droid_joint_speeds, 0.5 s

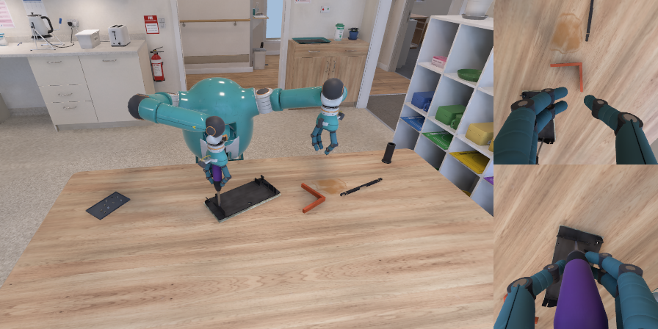R joints 136 45 -93 84 113 -84 -159, 534 -28 916, -3 0 -100, -71 -70 2, 24, tips 0 -20 144, 12 21 146, -12 20 145. L joints 115 86 -58 86 -78 113 54, 522 379 1022, 0 0 -100, 91 41 0, 24, tips 0 21 145, 12 -20 147, -12 -20 147. Torso joints 358. Base. Camera 1442 -44 1586, -83 12 -55, 14 99 0

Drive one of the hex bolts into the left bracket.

[-0.02, 0.00, -0.01, 0.03, -0.03, 0.03, 0.02, 0.93, 0.000, 0.000, 0.000, 0.000, 0.000, 0.000, 0.000, 0.000, 0.000, 0.00, 0.00, 0.00, 0.00, 0.00, 0.00, 0.00, 0.81, 0.000, 0.000, 0.000, 0.000, 0.000, 0.000, 0.000, 0.000, 0.000, 0.000, 0.000, 0.000, 0.000]
